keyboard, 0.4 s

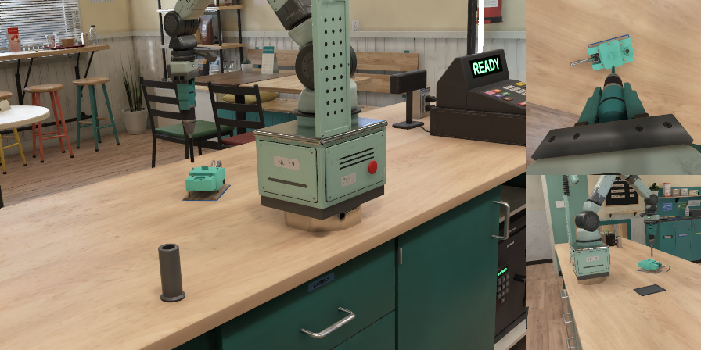R -227 292 1914, 0 100 1, -24 1 -97, 37. Camera 552, -1 26 97, 100 5 0

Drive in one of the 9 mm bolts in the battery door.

> d1 f8 x10
